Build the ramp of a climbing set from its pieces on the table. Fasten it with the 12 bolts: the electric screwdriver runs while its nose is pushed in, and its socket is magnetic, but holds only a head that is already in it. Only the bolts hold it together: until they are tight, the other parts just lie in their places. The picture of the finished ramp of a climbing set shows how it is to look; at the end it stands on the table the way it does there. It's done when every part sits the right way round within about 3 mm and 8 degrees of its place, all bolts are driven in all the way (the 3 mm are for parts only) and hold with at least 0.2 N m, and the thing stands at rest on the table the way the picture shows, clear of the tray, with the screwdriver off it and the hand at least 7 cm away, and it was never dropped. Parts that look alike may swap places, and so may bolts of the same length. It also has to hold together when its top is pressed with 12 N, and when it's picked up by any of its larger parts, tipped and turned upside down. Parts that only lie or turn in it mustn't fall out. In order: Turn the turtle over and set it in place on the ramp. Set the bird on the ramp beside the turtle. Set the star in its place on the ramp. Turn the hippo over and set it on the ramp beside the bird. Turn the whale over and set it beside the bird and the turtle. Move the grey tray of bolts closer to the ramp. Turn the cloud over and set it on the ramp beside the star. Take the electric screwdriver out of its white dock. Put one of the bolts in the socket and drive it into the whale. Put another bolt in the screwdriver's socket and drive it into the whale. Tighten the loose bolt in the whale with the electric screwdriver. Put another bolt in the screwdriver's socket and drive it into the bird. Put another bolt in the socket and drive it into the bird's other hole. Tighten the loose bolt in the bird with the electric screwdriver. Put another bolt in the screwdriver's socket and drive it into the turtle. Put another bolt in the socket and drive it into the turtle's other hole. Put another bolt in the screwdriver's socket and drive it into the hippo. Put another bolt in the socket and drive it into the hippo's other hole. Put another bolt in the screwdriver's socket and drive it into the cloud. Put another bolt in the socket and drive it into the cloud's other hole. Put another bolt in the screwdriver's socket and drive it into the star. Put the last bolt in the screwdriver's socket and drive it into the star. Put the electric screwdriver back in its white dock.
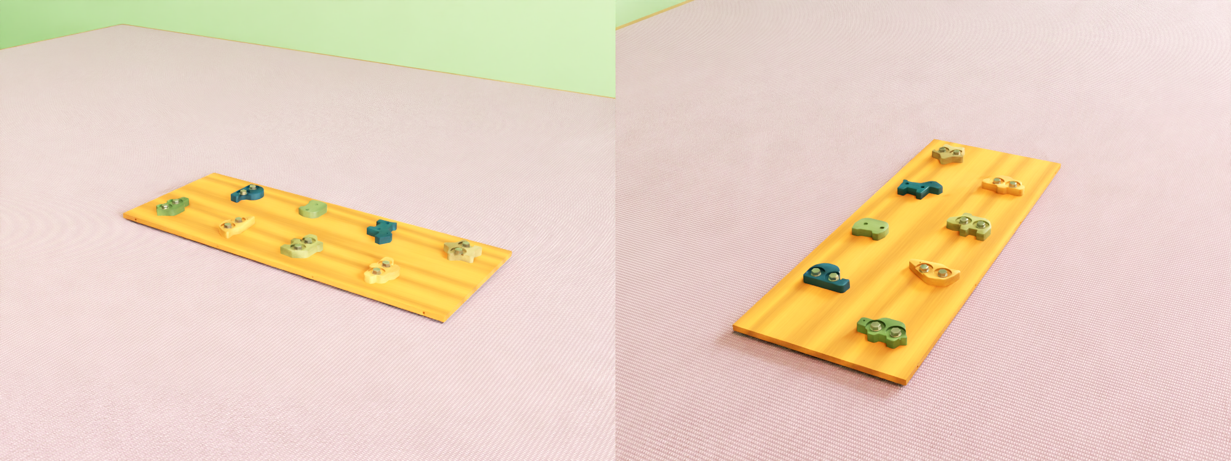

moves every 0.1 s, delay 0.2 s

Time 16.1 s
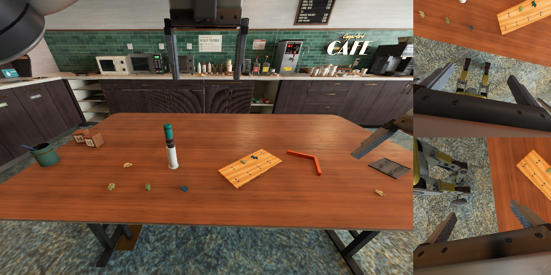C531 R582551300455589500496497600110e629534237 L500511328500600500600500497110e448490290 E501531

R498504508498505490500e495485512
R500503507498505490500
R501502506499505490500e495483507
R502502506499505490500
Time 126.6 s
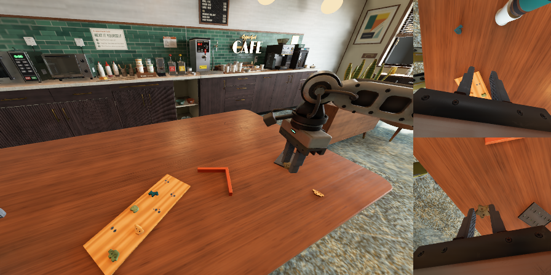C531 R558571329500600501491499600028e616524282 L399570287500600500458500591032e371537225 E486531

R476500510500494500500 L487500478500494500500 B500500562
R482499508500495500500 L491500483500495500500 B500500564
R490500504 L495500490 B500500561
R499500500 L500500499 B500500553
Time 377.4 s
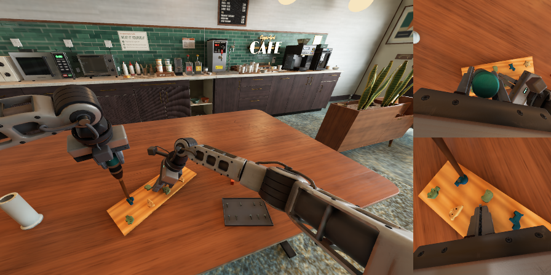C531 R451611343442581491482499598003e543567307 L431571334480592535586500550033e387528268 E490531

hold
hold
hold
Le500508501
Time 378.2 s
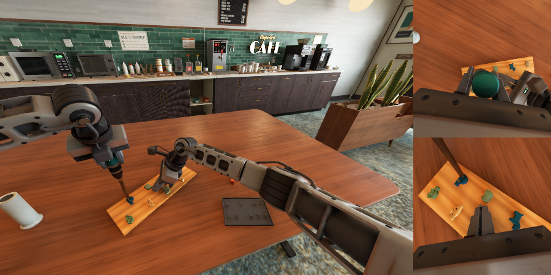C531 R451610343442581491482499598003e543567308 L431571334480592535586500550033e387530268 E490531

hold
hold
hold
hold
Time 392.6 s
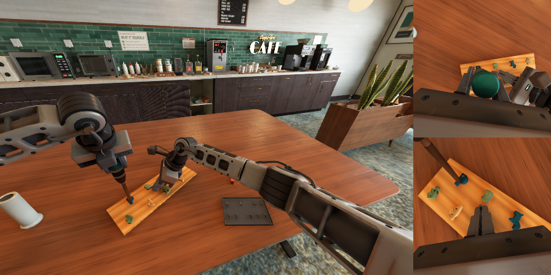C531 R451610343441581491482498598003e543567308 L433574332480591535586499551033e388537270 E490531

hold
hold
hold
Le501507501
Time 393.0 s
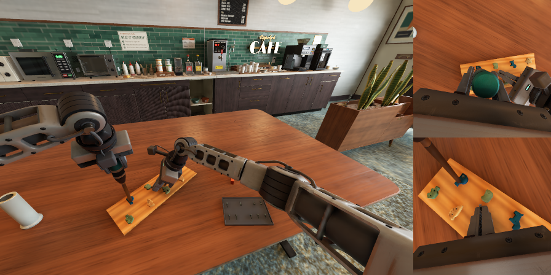C531 R451610343441581491482498598003e543567308 L433574332480591535586499551033e388537270 E490531

hold
hold
hold
L500507501
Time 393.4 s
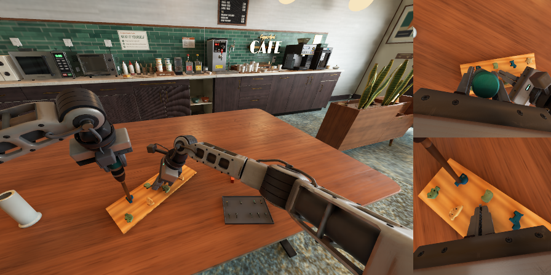C531 R451608343441581491482498598003e543566308 L433572332480591535586500551033e388537270 E490531

hold
hold
hold
hold
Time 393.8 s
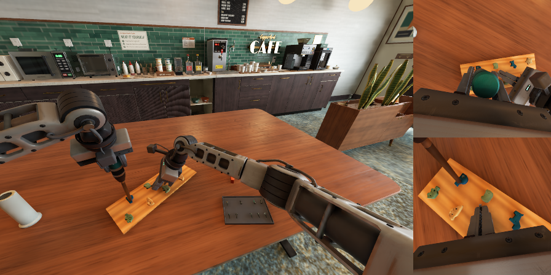C531 R451608343441581491482498598003e543566308 L434572332480591535586500551033e388537270 E490531

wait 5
L499506501
L499503501
L499499501
L499497501
L499495501
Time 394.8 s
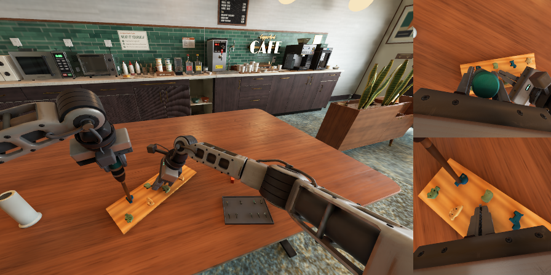C531 R451608343441581491482498598003e543566308 L433572332480591535586500551033e388536270 E490531

R504513500 L499490501
R504511500 L500486501
R504505500 L503482502
R503498500499500498500 L508475502e507482506
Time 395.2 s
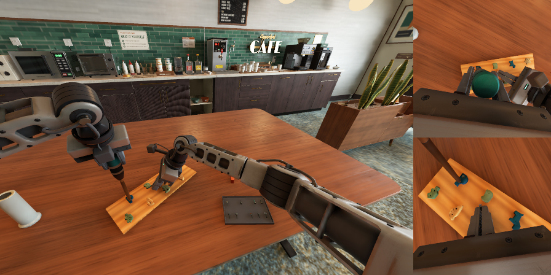C531 R451608343442581491482499598003e543566308 L433569332480592535586500551033e388535270 E490531

R502488500497498503500 L522472502e515473512
R500477499495495510500 L535471503e523465517
R508474497492490520500 L542472504e529461517
R518474494488487528500 L543475504e532466516
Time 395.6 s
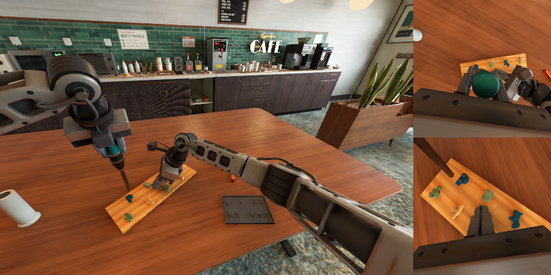C531 R452605342441580488481501598003e544565308 L438559332480592535586500550033e392527273 E490531

R530476493487487533500 L541477505e533470513
R536478492487487535500 L537477505501500500500
R533482491488488532500 L528483504
R523483490491491527500 L518490503
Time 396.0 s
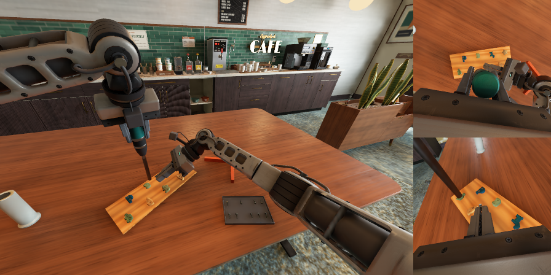C531 R459594340420549466463505593003e552572305 L456548334480592534586500551033e406512280 E490531

R506491490494495516500 L507496501
R493498491
R491501494500499501500
L500499500
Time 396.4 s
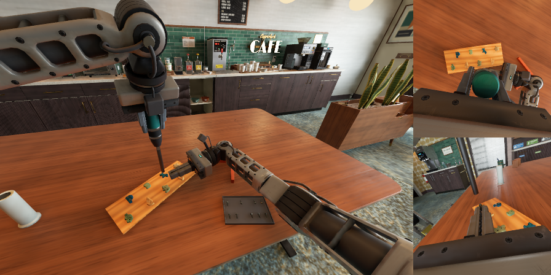C531 R470588337413512451451500587003e554579301 L465543335480592535586500551033e414508283 E490531

hold
hold
hold
hold
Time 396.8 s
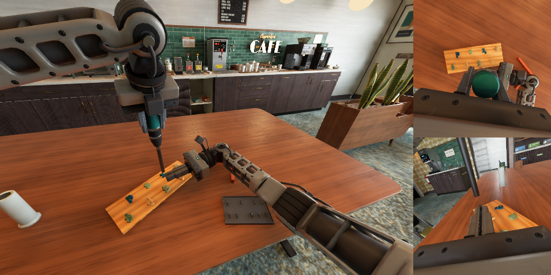C531 R467588335414509450450500587003e552579301 L465543335480591535586500551033e414508283 E490531

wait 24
R500499499
R499496498
R498494497
R497493497
R498493498
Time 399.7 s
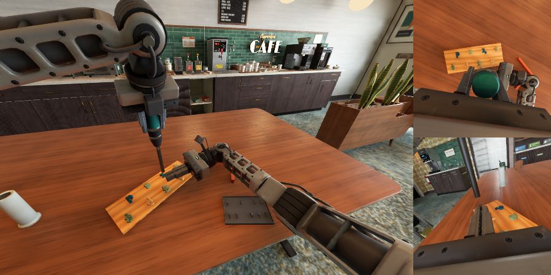C531 R467587334414509450450499586003e553579301 L465543335480591535586500551033e414508283 E490531

R499492499
R500493500
R500494500
R500492500
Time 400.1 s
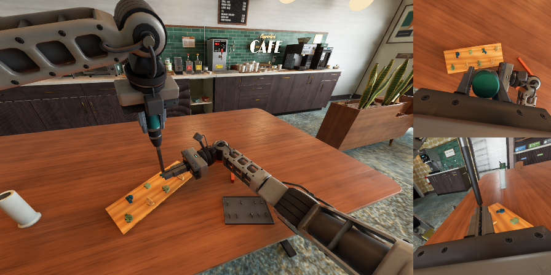C531 R466584334414510450450500587003e553579301 L465543335480591535586500551033e414508283 E490531

R500492500
R500493500
R499495500499500501500
hold
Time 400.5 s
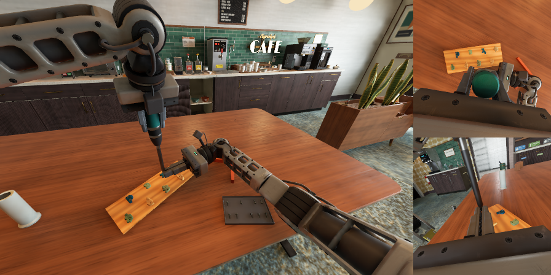C531 R466582334414510450450500587003e554579301 L465542335480591535586499551033e414508283 E490531

R500496500
hold
hold
hold
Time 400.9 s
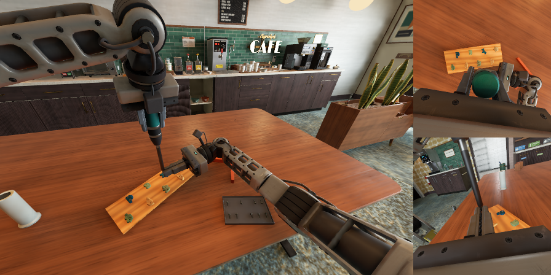C531 R466581334414510450450500587003e554579301 L465542335480591536586499551033e414508283 E490531

hold
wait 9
R500497499
R500496499
R500496500 L500505500
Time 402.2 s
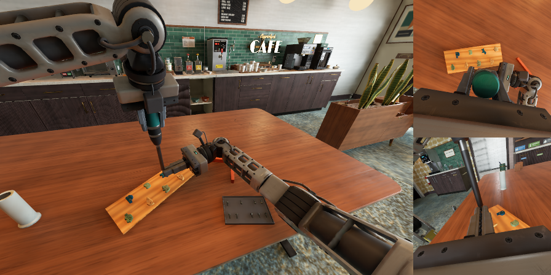C531 R466581334414510450450500587003e554579301 L465542335480591536586499551033e414508283 E490531

R500496500
hold
hold
hold
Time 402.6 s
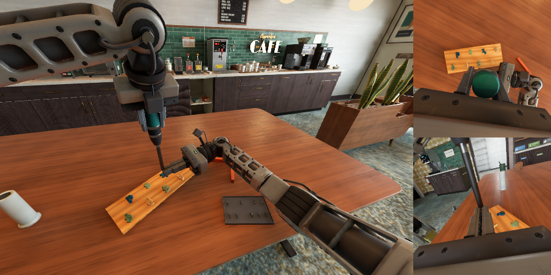C531 R466580334414510450450500587003e554579301 L465542335480591536586499551033e414508283 E490531

hold
R500500500500500500500 L500499500500500500500
hold
hold
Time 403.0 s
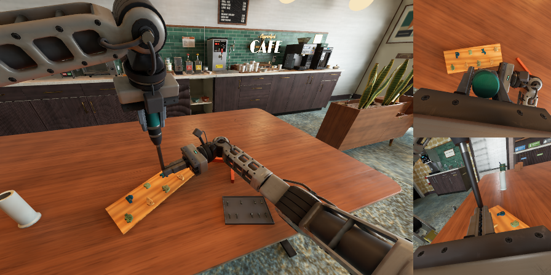C531 R466580333414510450450500587003e554579301 L465541335480591536586499551033e414508282 E490531

hold
hold
hold
R500499500
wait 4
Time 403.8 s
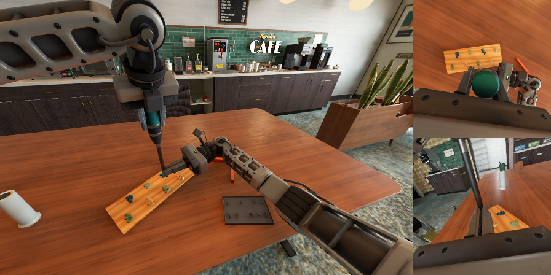C531 R466581334414511450450500587003e554579301 L465541335480591536586499551033e414507282 E490531

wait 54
R500499500500500500507
hold
hold
hold
hold
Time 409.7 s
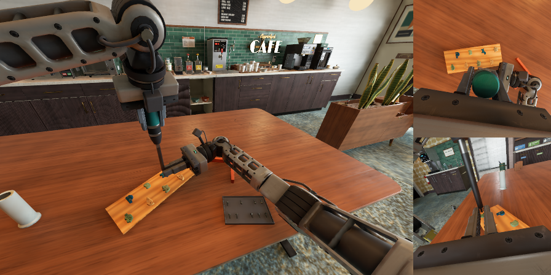C531 R466581334414511450450500587009e554578302 L465541335480591536586499551033e414507282 E490531

hold
R501500500
R501502500
R501505501
R504507502
R507507504499500499500
R511506506498500497500
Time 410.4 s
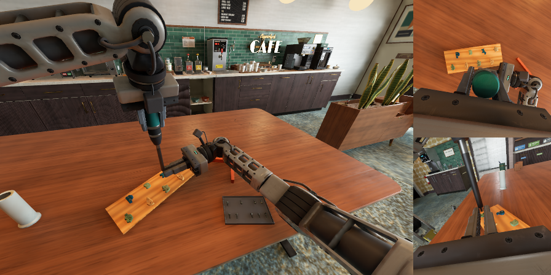C531 R466581334414510450450500587009e554579301 L465542335480591536586499551033e414508283 E490531

R516504508496501492500 L499500499
R523502508492503482500 L497504498
R529502504489505474500 L493511496e491498494
R533505496487509468500 L485522492
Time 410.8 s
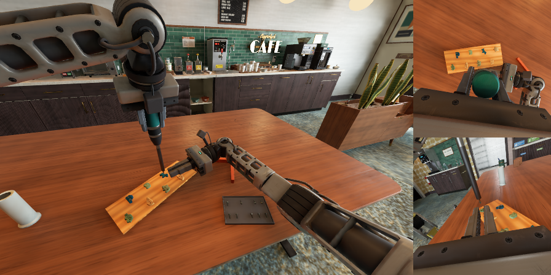C531 R471584336414514451451506587009e556577302 L465542335480591536586499551033e414508282 E490531

R535510489486512466500 L480529488499500500500e476509490
R536512486486514466500 L478535488
R537513484486517466500 L480533490
R539513484488520467500 L486527491
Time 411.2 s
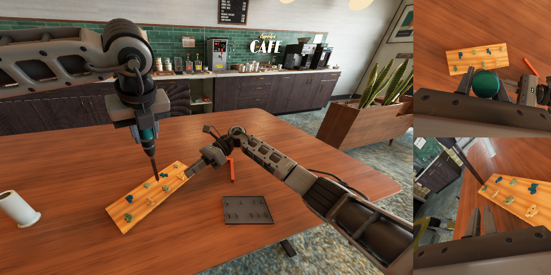C531 R485586335421543456474541587009e572572303 L459551332480591535586499551033e407510279 E490531

R540512484490521468500 L492519493499500501500
R541510485491523469500 L497514497
R541510485493526470500 L499510499
R542510485495528471500 L499505500
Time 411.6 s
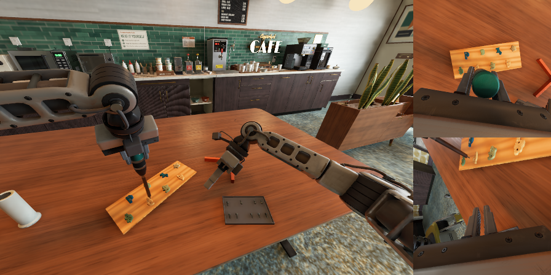C531 R502592328439572467525557578009e589565300 L453564328479591535586500551033e400516277 E490531

R542509485497529472500
R541509485500530473500
R540509486503531475500
R539509486505532477500
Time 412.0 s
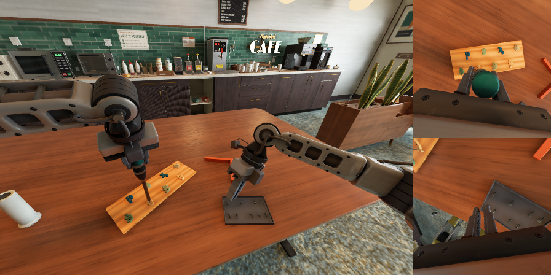C531 R521596321465592481575540552009e601557294 L452567328479592534586501551033e399517277 E490531

R534510487505529480500
R525512491504520487500
R516513494503511493500
R507514497
